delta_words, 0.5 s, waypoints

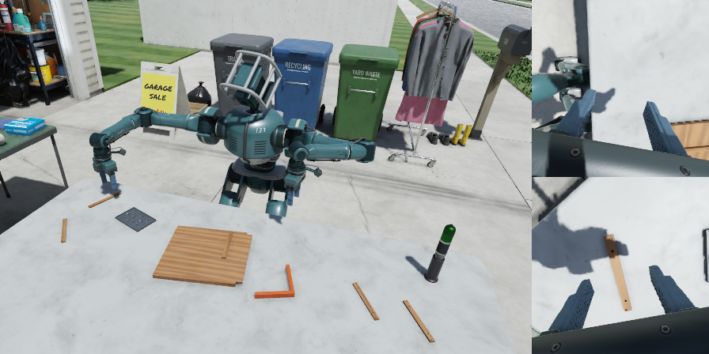R -664 848 1331, 1 100 0, 79 0 -62, 70. L 144 780 1162, 0 100 -1, -43 0 -90, 60. Base. Camera 930, 2 51 86, 100 -4 0

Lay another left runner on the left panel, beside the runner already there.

R left 10 down 6 away 1 tipaway 0 L right 0
